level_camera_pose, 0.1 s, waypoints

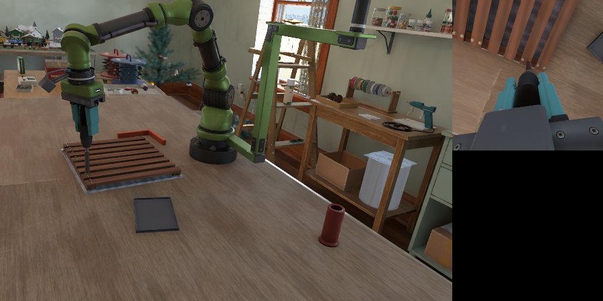R -324 314 889, 4 99 10, 91 0 -42, 31. Camera 476, 4 36 93, 99 -11 0
R419578472504599510591500458031

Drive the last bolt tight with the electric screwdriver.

R419579472505599511591500459000
